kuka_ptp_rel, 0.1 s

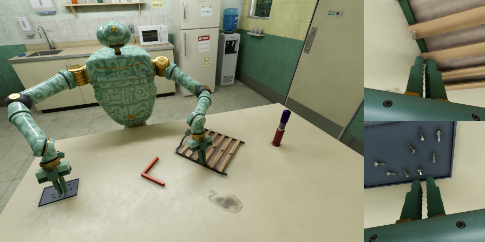R joints 94 49 -106 85 -119 61 -166, 609 -309 37, 31 6 -95, -20 98 0, 9. L joints 64 46 -59 85 79 -91 72, 611 335 38, 32 7 -94, -20 98 1, 5. Torso joints 257. Base. Camera 1193 99 692, -81 19 -55, 25 97 -3

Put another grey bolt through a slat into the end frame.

R: GRIP(9.3)
L: PTP_REL {A1 -0.01, A2 0.04, A3 0.02, A4 -0.03, A5 0.01, A6 0.04, A7 -0.08}
